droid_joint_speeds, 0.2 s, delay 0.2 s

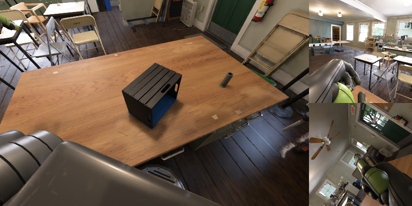R joints -3 47 23 100 136 -45 17, 467 -356 330, 24 95 19, 96 -26 10, 0, tips 66 95 80, 22 45 82, 5 41 77, -11 39 73, -29 49 76. L joints 143 108 -106 122 22 -94 96, 340 645 439, 66 42 -62, 19 -89 -41, 6, tips 17 -32 106, 18 -62 108, 7 -44 74, -10 -40 66, -21 -39 60. Torso joints 396. Base. Camera 89 26 596, 56 20 -80, 35 -94 0

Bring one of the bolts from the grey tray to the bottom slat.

[0.00, 0.00, 0.00, 0.00, 0.00, 0.00, 0.00, 1.00, 0.000, 0.000, 0.000, 0.000, 0.000, 0.000, 0.000, 0.000, 0.000, 0.000, 0.000, 0.000, 0.000, 0.000, 0.000, -0.17, 0.35, 0.06, -0.01, 0.04, -0.19, 0.02, 0.93, 0.000, 0.000, 0.000, 0.000, 0.000, 0.000, 0.000, 0.000, 0.000, 0.000, 0.000, 0.000, 0.000, 0.000, 0.000, 0.001, 0.000, 0.000, 0.00]
